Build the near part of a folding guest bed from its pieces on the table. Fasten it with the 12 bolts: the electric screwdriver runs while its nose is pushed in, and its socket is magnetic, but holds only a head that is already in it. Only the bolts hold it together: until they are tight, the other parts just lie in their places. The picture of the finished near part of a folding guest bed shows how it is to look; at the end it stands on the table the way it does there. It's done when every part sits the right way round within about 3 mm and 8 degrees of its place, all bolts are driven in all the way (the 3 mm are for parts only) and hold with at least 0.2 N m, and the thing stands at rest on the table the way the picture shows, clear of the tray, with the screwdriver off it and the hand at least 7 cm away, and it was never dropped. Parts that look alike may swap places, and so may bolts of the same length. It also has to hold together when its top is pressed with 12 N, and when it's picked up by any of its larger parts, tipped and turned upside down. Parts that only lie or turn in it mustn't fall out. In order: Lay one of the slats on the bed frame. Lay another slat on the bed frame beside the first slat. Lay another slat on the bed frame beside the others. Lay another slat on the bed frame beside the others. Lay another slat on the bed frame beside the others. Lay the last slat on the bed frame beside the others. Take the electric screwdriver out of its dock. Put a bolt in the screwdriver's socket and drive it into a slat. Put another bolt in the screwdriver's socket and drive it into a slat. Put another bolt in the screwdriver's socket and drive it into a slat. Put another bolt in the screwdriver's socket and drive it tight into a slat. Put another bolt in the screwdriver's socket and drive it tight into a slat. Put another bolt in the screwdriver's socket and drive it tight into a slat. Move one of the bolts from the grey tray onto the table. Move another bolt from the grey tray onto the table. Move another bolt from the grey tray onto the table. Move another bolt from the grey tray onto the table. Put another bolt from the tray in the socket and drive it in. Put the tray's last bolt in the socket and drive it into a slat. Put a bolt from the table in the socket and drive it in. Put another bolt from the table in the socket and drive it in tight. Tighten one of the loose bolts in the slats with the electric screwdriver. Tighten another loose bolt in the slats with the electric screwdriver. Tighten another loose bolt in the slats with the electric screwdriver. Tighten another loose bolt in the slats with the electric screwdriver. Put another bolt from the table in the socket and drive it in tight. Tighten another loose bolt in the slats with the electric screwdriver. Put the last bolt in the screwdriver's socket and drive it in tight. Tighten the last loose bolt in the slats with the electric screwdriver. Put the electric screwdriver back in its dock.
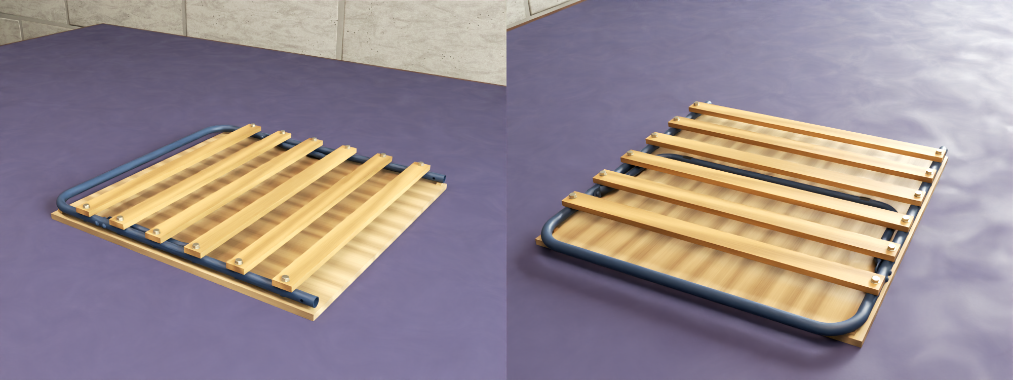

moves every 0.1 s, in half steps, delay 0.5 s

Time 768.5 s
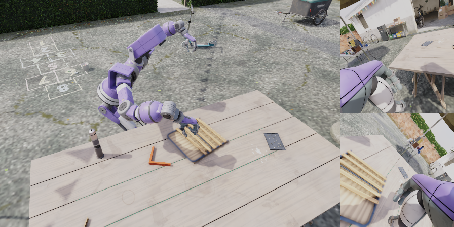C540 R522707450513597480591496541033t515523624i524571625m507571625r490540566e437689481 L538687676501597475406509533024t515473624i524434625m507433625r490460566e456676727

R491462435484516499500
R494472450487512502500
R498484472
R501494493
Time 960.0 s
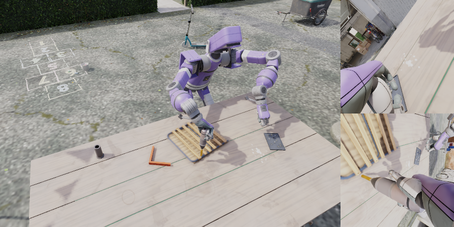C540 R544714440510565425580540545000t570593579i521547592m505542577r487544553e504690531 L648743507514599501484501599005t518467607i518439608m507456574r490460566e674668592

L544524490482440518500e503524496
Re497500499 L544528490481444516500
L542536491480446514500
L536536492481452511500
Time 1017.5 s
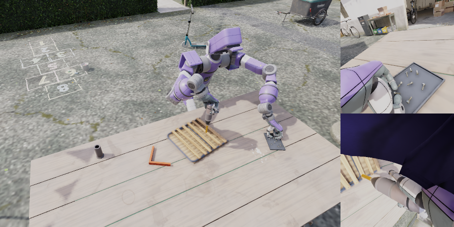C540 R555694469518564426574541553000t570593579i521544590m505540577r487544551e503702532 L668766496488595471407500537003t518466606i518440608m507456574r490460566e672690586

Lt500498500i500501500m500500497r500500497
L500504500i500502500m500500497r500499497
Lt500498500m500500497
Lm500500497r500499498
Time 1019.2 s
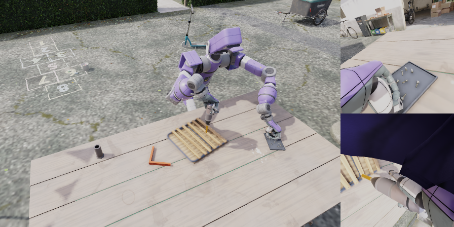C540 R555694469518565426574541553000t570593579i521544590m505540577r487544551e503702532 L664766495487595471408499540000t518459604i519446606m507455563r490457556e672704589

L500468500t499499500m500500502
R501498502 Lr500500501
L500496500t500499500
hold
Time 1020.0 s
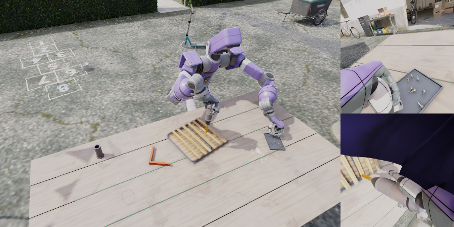C540 R555694469518565426574541553000t570593579i521544590m505540577r487544551e503702532 L668759496488595471407500537000t518459606i519446607m507456567r490458560e674709592

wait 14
L500498500
R504488500503492496500 L494482501505506496500
R513478498504480494500 L487462502510514493500
R529480500505468491500e521476488 L477448502516524488500e500460487
R544490504506460490500 L469446504523532483500
R558504510508456489500 L461454505526540475500
R572516517508454489500e541494487 L455462508526546470500
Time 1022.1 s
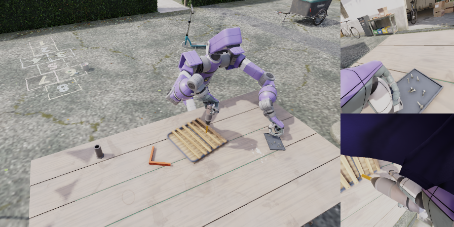C540 R555694469518565426574541554000t570593579i521544590m505540577r487544551e503701532 L668758496489595472407500537000t518459606i519446607m507456567r490458560e674708592

R577526523508460489500e531498492 L453476509523548469500e490470485
R580526528506464490500 L452480510520550468500
R582528532507468492500 L454484511515552466500
R582532532508470494500 L453492513510552466500
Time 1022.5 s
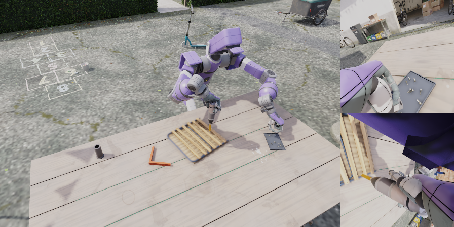C540 R563691470540565435561534572000t570593579i521544590m505540577r487544551e510697529 L663748497495599486416504554000t518459606i519446607m507456567r490458560e673700588

R580534533506474495500 L453494513507552468500
R577538532507476497500 L453494513505554469500e507482506
R571544533505480497500 L456498514501556469500
R558544530504484498500 L459500515498556472500
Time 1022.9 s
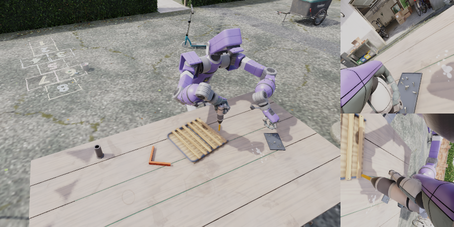C540 R581696475562564453540526588000t570593579i521544590m505540577r487544551e518699527 L654743500516599499443510581000t518459606i519446607m507456567r490458560e671695586

R544542528504490498500i500497493 L457502516496556473500
R534534524 L459502517492556475500e518490520
R525528524500498500500 L461504516491558476500
R520524524 L461504516491558477500
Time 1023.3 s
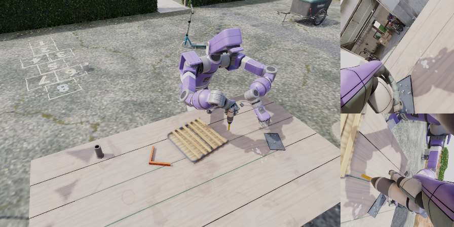C540 R598704482571563469523520595000t570593579i521544590m505540577r487544551e529703527 L645741502539592492482516597000t518459606i519446607m507456567r490458560e673692587

R515520522 L464508517491558480500
R512514516 L466508516489560481500e526498532
R507506510 L467508515488560484500
L467508514488560484500
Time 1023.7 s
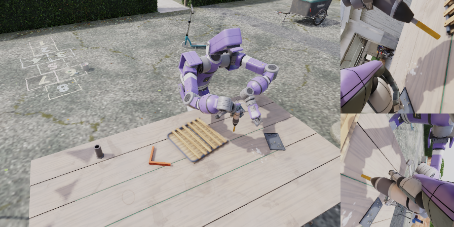C540 R607713488574562475518519597000t570593579i521544590m505540577r487544551e532709528 L636741505549582470526519595000t518459606i519446607m507456567r490458560e677690591

L469510515489560485500
L469512515487560486500
L473514513488560488500
L472516511488562488500
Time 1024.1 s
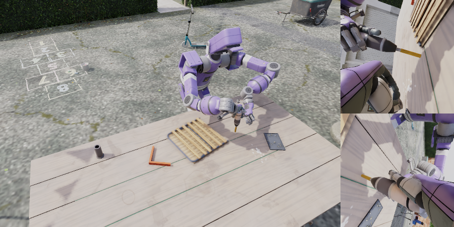C540 R611717492574562475517519597000t570593579i521544590m505540577r487544551e532713529 L628742507542571443566519573000t518459606i519446607m507456567r490458560e682690597

L473516508486562489500
L473520508486562489500
L473526508487560491500
L474532506485558492500
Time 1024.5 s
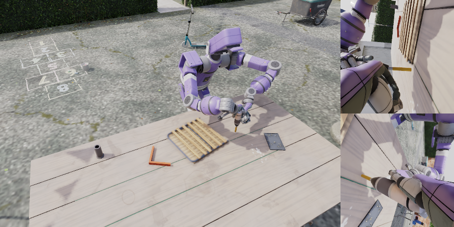C540 R611717492574562475517519597000t570593579i521544590m505540577r487544551e532713529 L620744510520561423592515535000t518459606i519446607m507456567r490458560e686691602

L474540501488552493500
L475544494491542495500
L477542484495528498500
L478538477496514500500
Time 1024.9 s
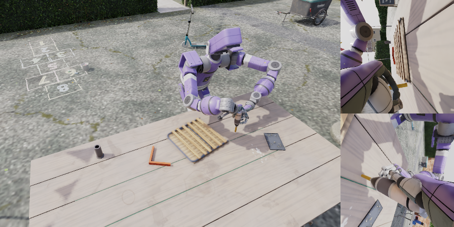C540 R611717492574562475517519597000t570593579i521544590m505540577r487544551e532713529 L613747511488552416599507490000t518459606i519446607m507456567r490458560e685693601

L482530475497506499500
L486524480i500501500
L492518484
L496514491
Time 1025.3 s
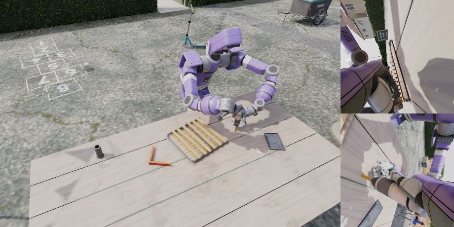C540 R611717492574562475517519597000t570593579i521544590m505540577r487544551e532713529 L607756511461546420590501456000t518459606i519446607m507456567r490458560e679701595

L498508496
hold
hold
hold
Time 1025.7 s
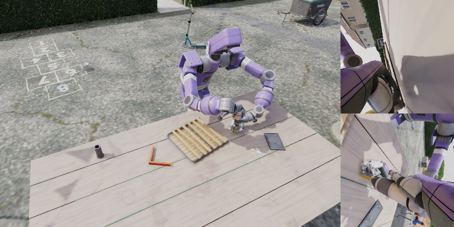C540 R611717492574562475517519597000t570593579i521544590m505540577r487544551e532713529 L603762507457545422588500452000t518459606i519446607m507456567r490458560e673706590

hold
hold
L500500500
R498498501501500502500
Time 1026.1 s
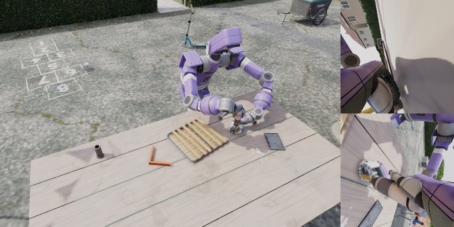C540 R611717492574562475517519597000t570593579i521544590m505540577r487544551e532713529 L603764506458545421588500453000t518459606i519446607m507456567r490458560e673706590

L500502500
hold
L500502500
L500502500
L498504501
Lt501499499
L500500500
hold
Lt501499500
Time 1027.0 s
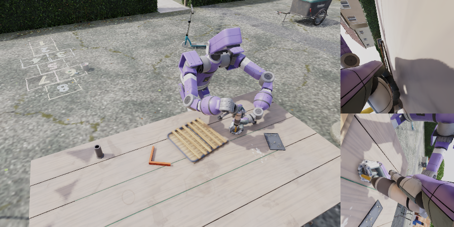C540 R611717492574562475517519597000t570593579i521544590m505540577r487544551e532712529 L603764506458545422588500453000t518459606i519446607m507456567r490458560e673707590

hold
hold
hold
hold
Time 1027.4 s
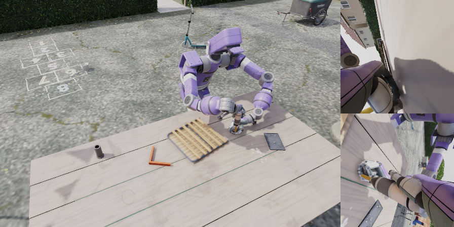C540 R611717492574562475517519597000t570593579i521544590m505540577r487544551e532712529 L603764506458545422588500453000t518459605i519446607m507456567r490458560e672707590

hold
Li500501499
hold
hold
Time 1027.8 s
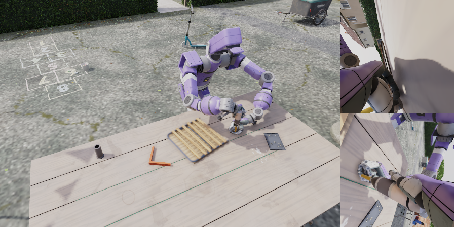C540 R611717492574562475517519597000t570593579i521544590m505540577r487544551e532712529 L603764506458545422588500453000t518459606i519446607m507456567r490458560e672707590

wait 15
R498500501
R497506504
R494510507 L498502501
R494514507 L500504500
R494514507
R496512506
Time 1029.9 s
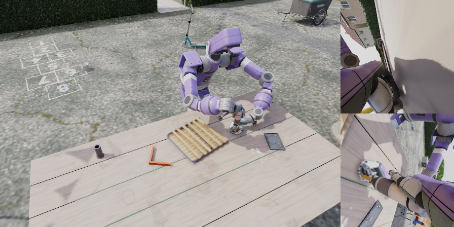C540 R611717492574562475517519597000t570593579i521544590m505540577r487544551e532713529 L603764506458545422588500453000t518459606i519446607m507456567r490458560e672707590

R499508503
R501506502
R501504502
hold
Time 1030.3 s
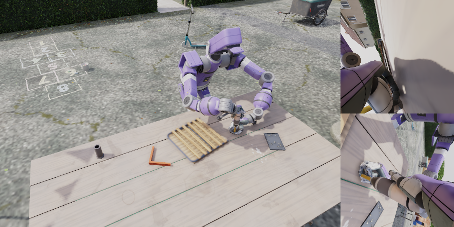C540 R610720493574562475517519597000t570593579i521544590m505540577r487544551e530715530 L603764506458545421588500453000t518459606i519446607m507456567r490458560e672707590

R498500501
R498502501
R501502502
R501502502
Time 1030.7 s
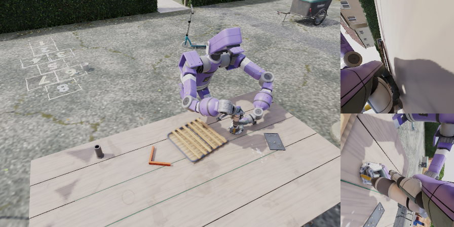C540 R610722494574562475517519597000t570593579i521544590m505540577r487544551e530716531 L603764506458545422588500453000t518459605i519446607m507456567r490458560e672707590

hold
R500500500
hold
R500500500
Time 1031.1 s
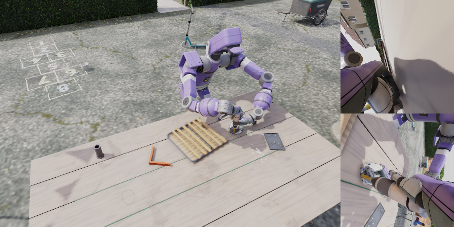C540 R610723494574562475517519597000t570593579i521544590m505540577r487544551e529717531 L603764506458545422588500453000t518459605i519446607m507456567r490458560e672707590

R500500500
hold
hold
Lt501498499i500502499
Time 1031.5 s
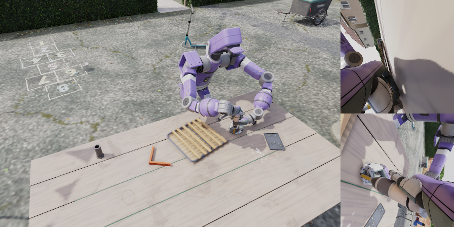C540 R610723494574562475517519597000t570593579i521544590m505540577r487544551e530717531 L603764506458545422588500453000t518459605i519446607m507456567r490458560e672707590

Lt502496498i501504498m500500499r500500499
Lm500500498r500500498
Lm500500497r500499497
hold
Lm500499498
Lr500500499
Lm500499499
R500500500
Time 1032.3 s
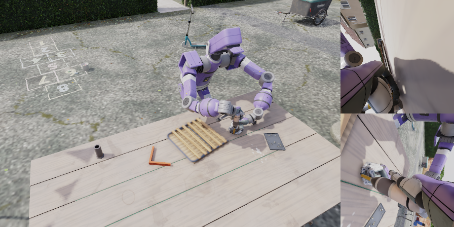C540 R610724494574562475517519597000t570593579i521544590m505540577r487544551e530717531 L603764506458545422588500453000t518459605i519446607m507456565r490458558e672707590

R503502501
R503504501
R501504502
R501506502
Rr500502497
R502506499
hold
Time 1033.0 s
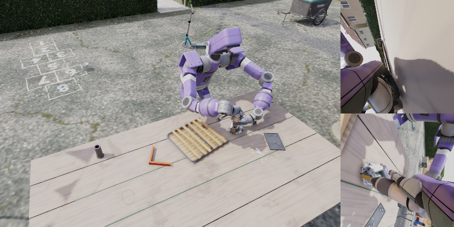C540 R610724494574562475517519597000t570593579i521544590m505540577r487544551e530717531 L603764506458545421588500453000t518459605i519446607m507455563r490457556e672707590

hold
Rr501502497
hold
hold
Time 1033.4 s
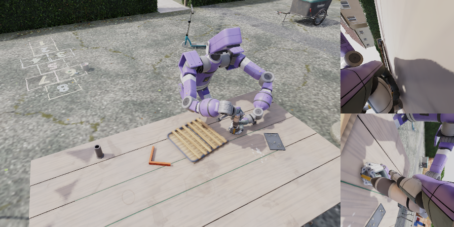C540 R610724495574563475517519597000t570593579i521543590m505540576r487544551e530717531 L603764506458545421588500453000t518459605i519446607m507455563r490457556e672707590

hold
hold
R500502500
R499498498
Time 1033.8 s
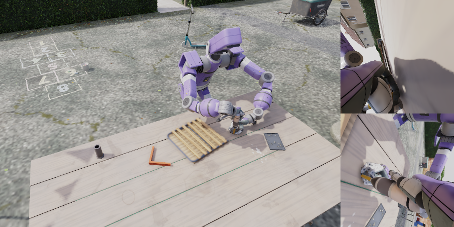C540 R610724494574563475517519597000t570593579i521543590m505540576r487544551e530717531 L603764506458545421588500453000t518459606i519446607m507455563r490457556e672707590

R499494498
R497492499
R497488499
R496482497
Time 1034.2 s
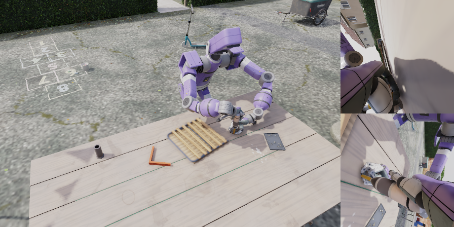C540 R610724494574563475517519597000t570593579i521543590m505540576r487544551e530717531 L603764506458545421588500453000t518459606i519446607m507455563r490457556e672707590

R498478496
R501476493
R505478491 Lt500497498
R509480491 Li500504498
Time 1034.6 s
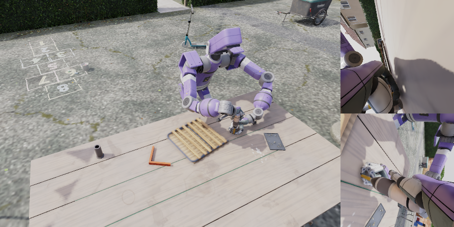C540 R610724494574562475517519597000t570593579i521544590m505540576r487544551e530717531 L603764506458545422588500453000t518459606i519446607m507455563r490457556e672707590

R506488495
hold
R500498500
hold
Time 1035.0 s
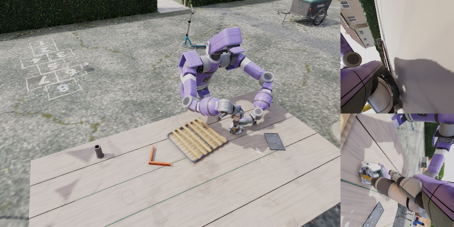C540 R610719493574562475517519597000t570593579i521543590m505540576r487544551e531714530 L603764505458545422588500453000t518458605i519447607m507455563r490457556e672707590

hold
hold
hold
hold
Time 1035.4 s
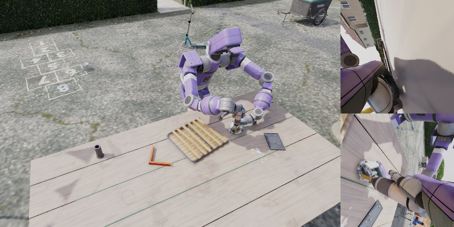C540 R611717492574562475517519597000t570593579i521543590m505540576r487544551e533713529 L603764506458545422588500453000t518458605i519447607m507455563r490457556e672707590

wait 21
Li501504498
R493492494 L503496507t500497499i500503499m500500501r500500501
R487482486 L508486516t500500501i500501500m499501505r500501505
R479470479 L512472525500498500500t500506501i499494501m499501509r500502508
R475462474498502501500 L516462530502496499500t500503501i500498501m500501505r500500507
R466458470496506502500 L517450525504490498500t500507501i499493501m500500502r500501505
R457454465497510504500 L516444519506482499500t500505500m500500502
R447456459496516506500 L516442510512468497500
